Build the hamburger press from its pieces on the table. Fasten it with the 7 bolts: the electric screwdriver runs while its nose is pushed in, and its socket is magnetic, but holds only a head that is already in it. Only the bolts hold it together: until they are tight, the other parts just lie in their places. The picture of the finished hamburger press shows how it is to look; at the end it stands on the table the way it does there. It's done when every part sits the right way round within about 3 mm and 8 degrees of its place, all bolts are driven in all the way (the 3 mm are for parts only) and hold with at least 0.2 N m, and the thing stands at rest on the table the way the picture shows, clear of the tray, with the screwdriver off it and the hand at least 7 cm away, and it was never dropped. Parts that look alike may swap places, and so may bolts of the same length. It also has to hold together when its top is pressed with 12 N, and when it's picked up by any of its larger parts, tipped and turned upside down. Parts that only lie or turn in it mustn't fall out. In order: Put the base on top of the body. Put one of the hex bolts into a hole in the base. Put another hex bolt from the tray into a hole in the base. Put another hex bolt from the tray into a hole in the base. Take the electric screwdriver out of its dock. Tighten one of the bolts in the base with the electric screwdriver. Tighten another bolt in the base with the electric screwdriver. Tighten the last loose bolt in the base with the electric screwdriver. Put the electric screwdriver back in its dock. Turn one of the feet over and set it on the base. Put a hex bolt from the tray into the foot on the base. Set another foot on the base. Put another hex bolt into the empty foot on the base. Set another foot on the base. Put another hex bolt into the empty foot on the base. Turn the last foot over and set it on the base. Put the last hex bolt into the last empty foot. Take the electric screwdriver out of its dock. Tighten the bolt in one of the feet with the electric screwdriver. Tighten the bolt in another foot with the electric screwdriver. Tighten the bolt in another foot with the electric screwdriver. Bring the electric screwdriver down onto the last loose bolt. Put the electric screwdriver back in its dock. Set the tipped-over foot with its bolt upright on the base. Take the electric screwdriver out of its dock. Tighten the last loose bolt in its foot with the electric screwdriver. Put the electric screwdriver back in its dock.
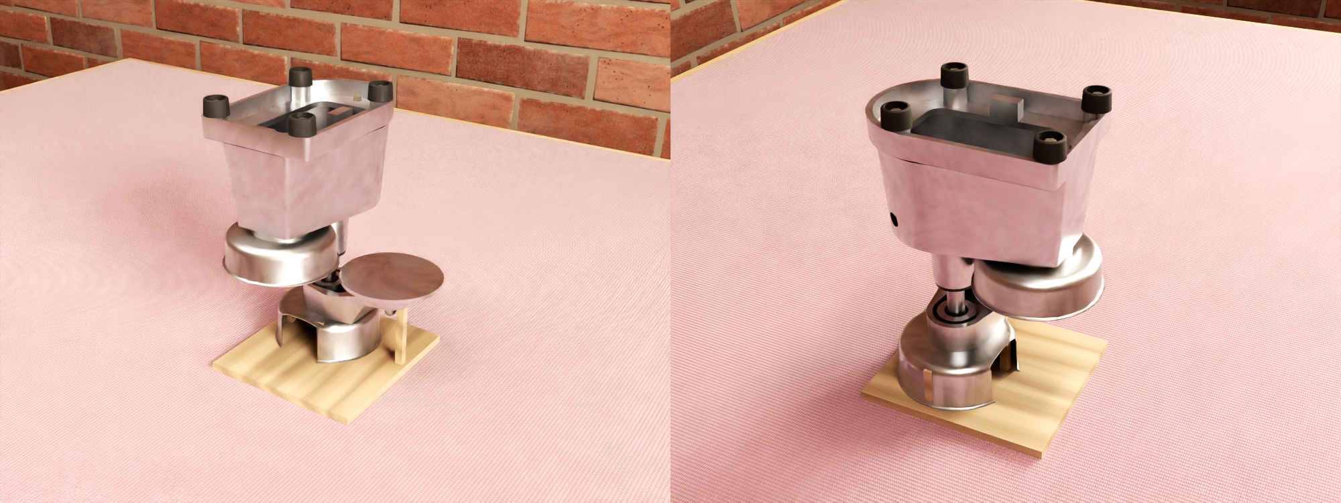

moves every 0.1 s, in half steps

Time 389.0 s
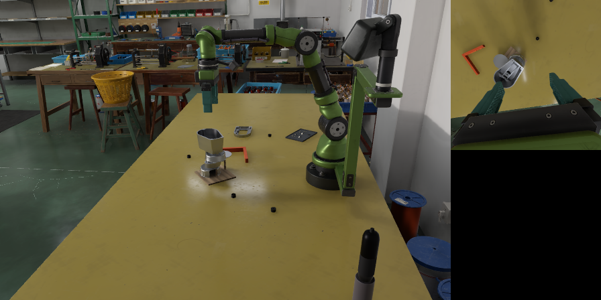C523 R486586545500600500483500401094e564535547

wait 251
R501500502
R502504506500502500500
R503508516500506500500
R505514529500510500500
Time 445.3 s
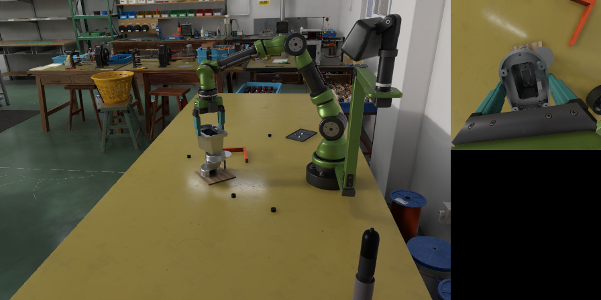C523 R483615565500600500589500546085e559538562

hold
hold
hold
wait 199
R500498500
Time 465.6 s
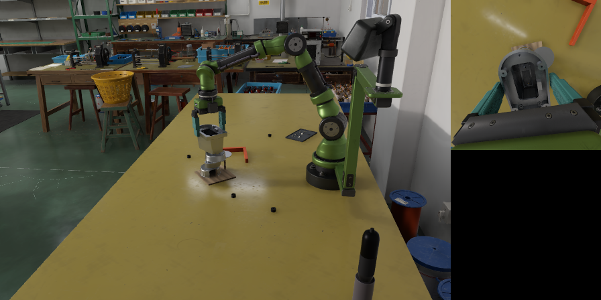C523 R483616565500600500589500546094e559539562

R500496500
R502494499
R502490499
R500486500
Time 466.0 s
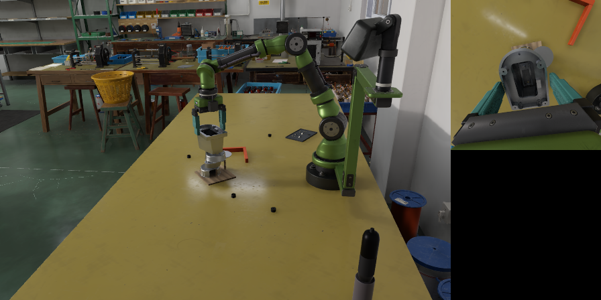C523 R483614564500600500589500546094e559538562

R500480500
R501476502500504500500
R505476506500510500500
R513476513499516498460
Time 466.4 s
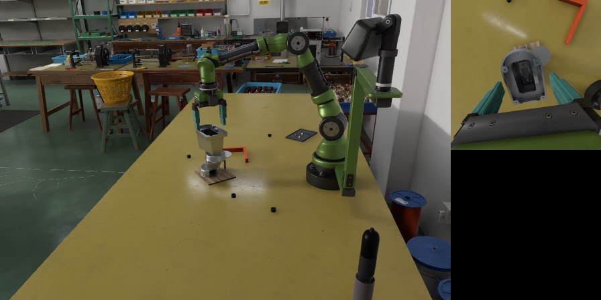C523 R484609565500600500591500541094e561537561

R522478521499524498460
R531480526497534500460
R539484533496544498500
R547486539496552495460
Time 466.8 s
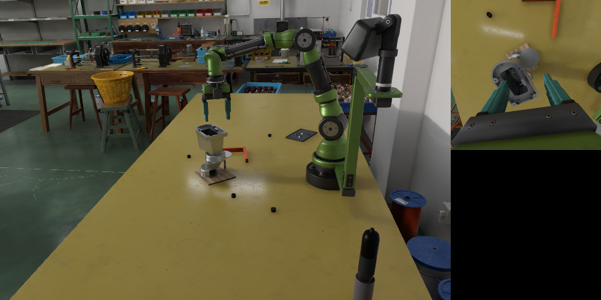C523 R492605572500600497599500514064e566535560

R550490542496558495465
R549494545496560495500
R551496547496560495500
R552498545497560497500
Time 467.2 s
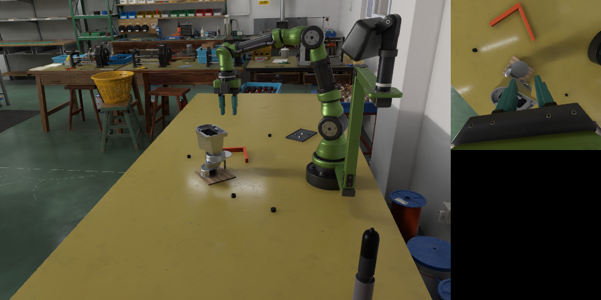C523 R503603582501600494595497468036e573533559

R552500545497560497500
R551502544496560495500
R551504544498560494500
R551508544498558494500
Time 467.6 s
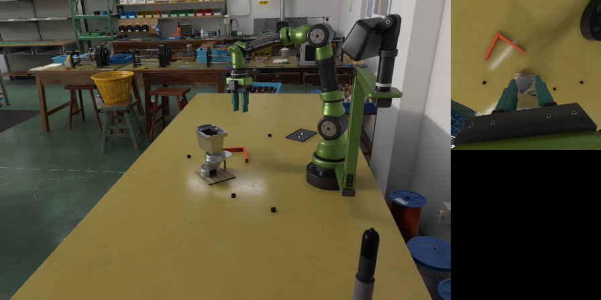C523 R514604592501600491570493429036e579531558

R551512544499558496500
R552514545499560496500
R551516544499560496500
R551516544499560496500
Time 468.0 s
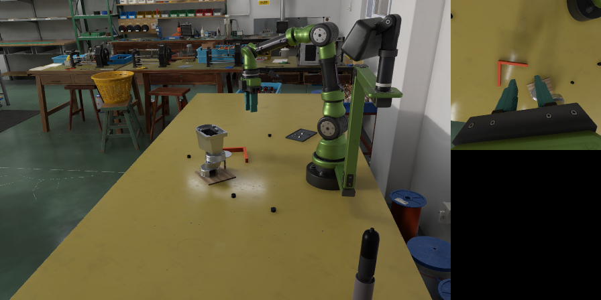C523 R526607602500600490530491405036e582531558

R551516544499560496500
R550518542498560494500
R548522543499560496500
R549526545499560496500
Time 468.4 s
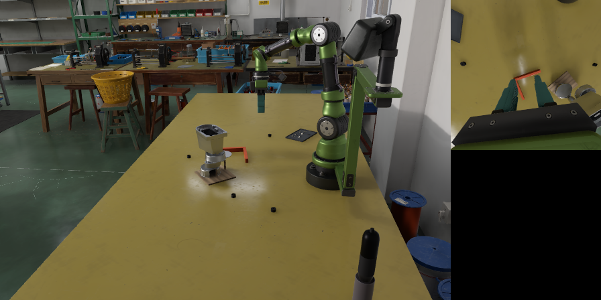C523 R537612611498599489483489402036e584531559

R552526545499560496500
R552526545499560496500
R548528543499558496500
R548532543501558494500
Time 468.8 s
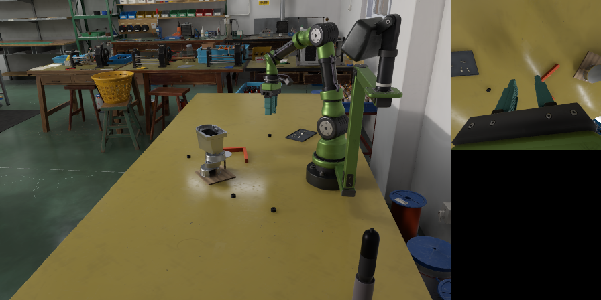C523 R548618621497599489441489420036e583531563

R548534543501560494500
R548536543499560496500
R549540545499560496500
R549540545501560494500
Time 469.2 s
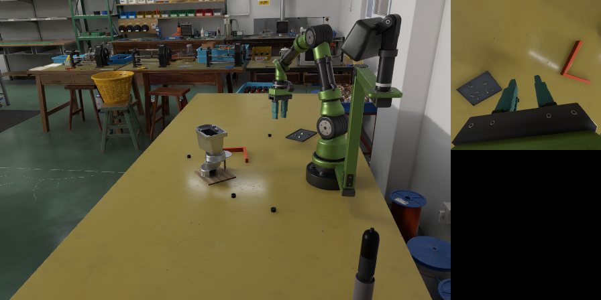C523 R559626631496599490411492456036e581533569

R549540545502560496500
R546540545502560496500
R548544543501560494500
R548548543502560493500
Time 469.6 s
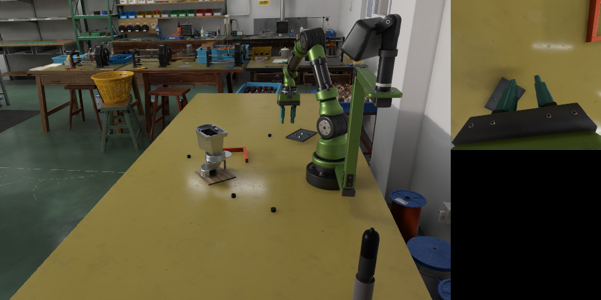C523 R569635640496600492400495495036e578537578

R548552543503560495500
R546552545502558496500
R544548542502554496500
R537542537502546496500
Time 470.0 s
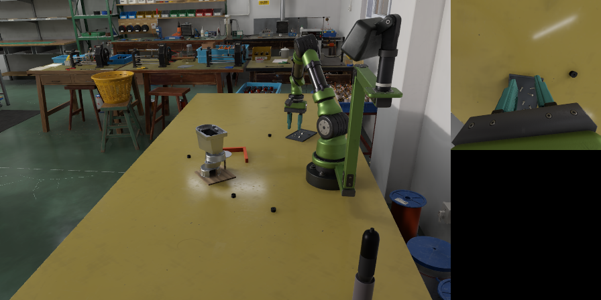C523 R580647650497600495410499543036e574544589

R531536529503538497500
R522528521503528497500
R516518513502518499500
R511508507502510499500
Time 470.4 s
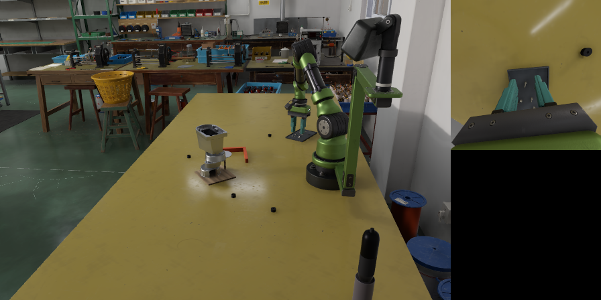C523 R585653654498600497420500559036e573548595

hold
R500502500500500500500
hold
hold
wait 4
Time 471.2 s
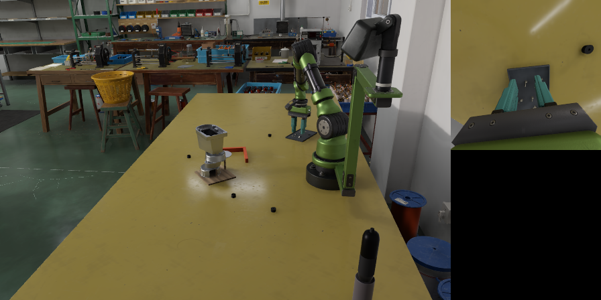C523 R585653655498600497420500560036e573548596

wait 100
R500500500500502500475
R500500500500506500500
R497504500500510500500
R497508500500516500500
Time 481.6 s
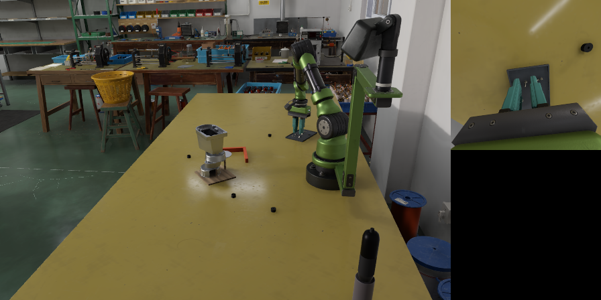C523 R585653655498600497423500563014e573549596

R500510500500524500500
R499510498500530500500
R497512500500530500500
R496514501500528500500
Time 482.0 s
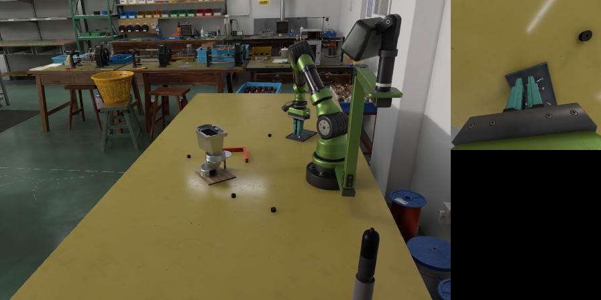C523 R584656655497600498437500578011e571550597

R498514501500522500500
R499512498500514500500
R499512498500508500500
R500512500
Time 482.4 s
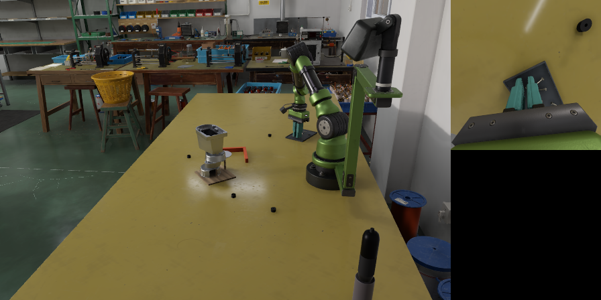C523 R584659655497600498447500585011e569552598

R500512500
R500508500
hold
R500502500
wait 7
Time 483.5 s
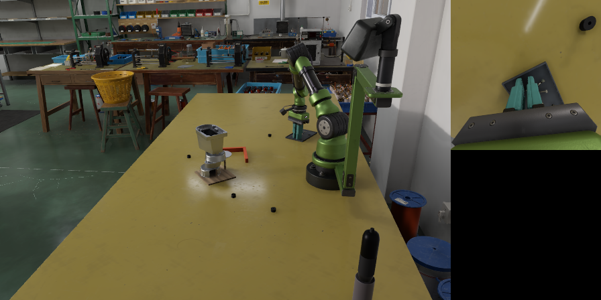C523 R584660655497600498448500585011e569553599

hold
hold
hold
hold
hold
hold
hold
hold
hold
hold
hold
hold
hold
hold
hold
hold
hold
hold
R500502500500500500489
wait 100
R500500500
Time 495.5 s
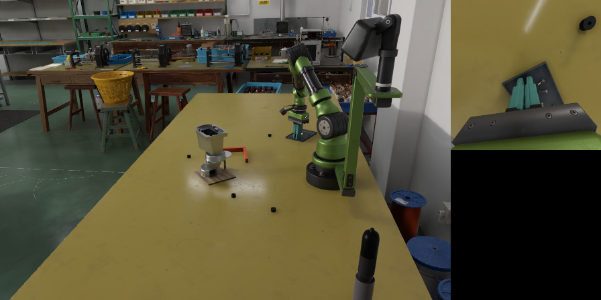C523 R584660655497600498448500585006e569553599

R500496500
R500492500
R498486501
R496482498
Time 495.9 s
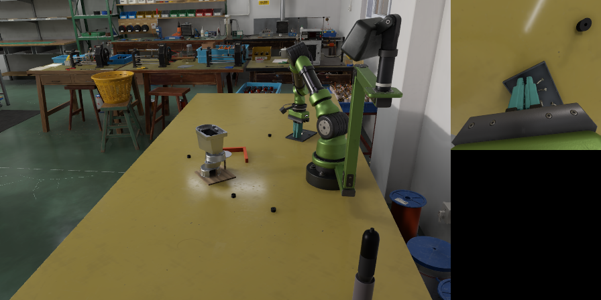C523 R584658655497600498448500585006e569552598

R492478493496498501500
R485472484493496503500
R474468477491492508500
R461466465485490510500
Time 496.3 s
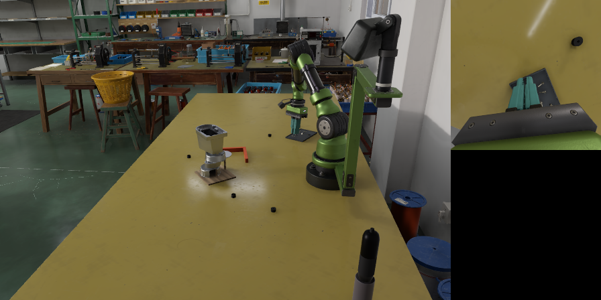C523 R579651650493599492444503583006e570549594

R449464453480486514500
R438462445477484516500
R430462439473482517500
R426462434469480520500
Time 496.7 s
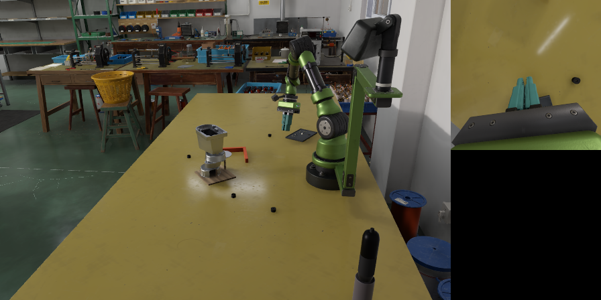C523 R565643638484595473433510574006e570545590

R426460431469480520500
R426460431469480520500
R426460431469480520500
R426460431471480521500
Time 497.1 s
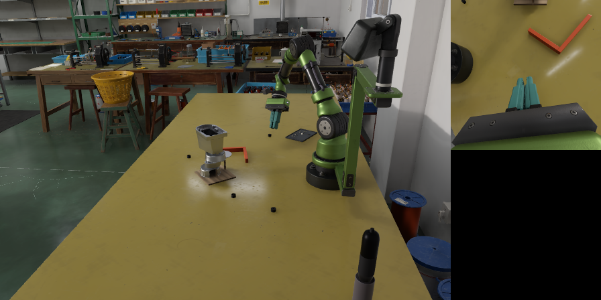C523 R549634622476583449421514560006e570544587

R426458431472480520500
R429458431471480518500
R433458433469480520500
R433458433469480520500
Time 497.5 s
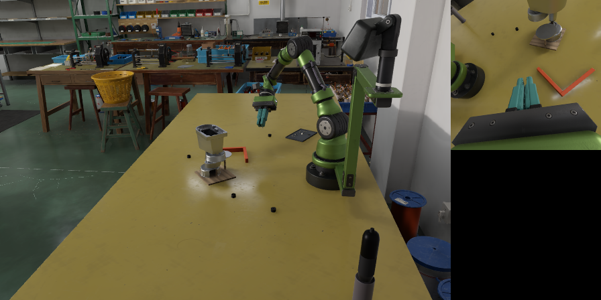C523 R533625607475566429411513543006e568544587

R431456430472480520500
R431454430472480520500
R432454434471480518500
R433456436469482520500
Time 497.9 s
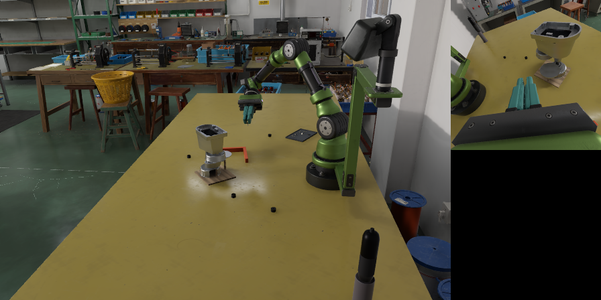C523 R518614592480545413404507526006e565546587

R434458438469482520500
R439460441473482517500
R444462447475484517500
R452468457479486515500
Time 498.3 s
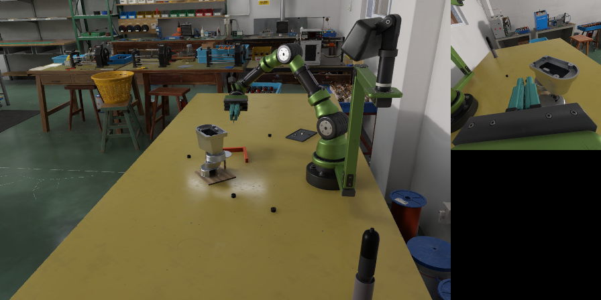C523 R504606580487524404401498513006e560550589

R461474465483488511500
R473480476488492507500
R483486485492496506500
R492494491
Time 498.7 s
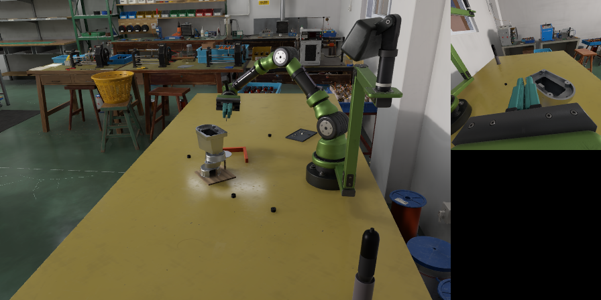C523 R499602575492515402401493507006e556553590

hold
R500500500
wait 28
R498500501
R493500501
